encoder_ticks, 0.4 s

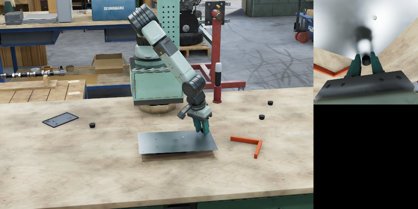R joints 12 64 39 103 -38 35 -86, 418 150 58, -19 22 -96, -76 -64 0, 30. Camera 2013 -197 838, -92 9 -38, 10 99 -2
2190,2777,2493,3218,1617,2444,1066,30

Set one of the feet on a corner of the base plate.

2190,2778,2493,3218,1617,2445,1066,23
